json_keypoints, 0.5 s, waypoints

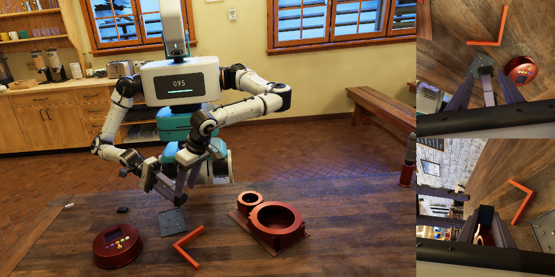R 462 -10 158, 55 75 -37, -13 -36 -92, 33. L 478 20 202, -13 -35 -93, 83 -56 10, 56. Base. Camera 1257 175 718, -91 -7 -40, -3 99 -10
{"right": {"points": [396.2, -100.3, 202.3, 465.5, -0.8, 182.4, 458.4, -19.6, 133.7]}, "left": {"points": [492.7, 62.1, 313.9, 508.9, -0.7, 206.1, 446.3, 41.3, 198.8]}, "base": [0.0, 0.0, 0.000]}

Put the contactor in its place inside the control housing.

{"right": {"points": [396.3, -100.6, 202.5, 463.3, -6.9, 167.4, 460.6, -14.1, 148.9]}, "left": {"points": [484.4, 43.6, 271.7, 499.8, -20.4, 164.4, 437.7, 22.2, 156.8]}}
